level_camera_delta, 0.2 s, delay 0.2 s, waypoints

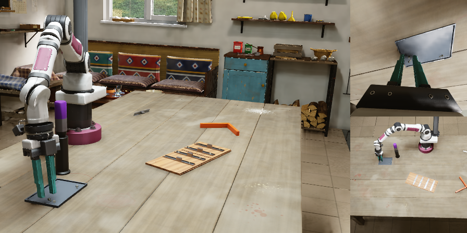R -304 453 966, 11 99 -9, 62 0 78, 23. Camera 1242, 1 25 97, 100 -4 0

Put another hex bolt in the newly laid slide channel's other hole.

R501503500500500500487
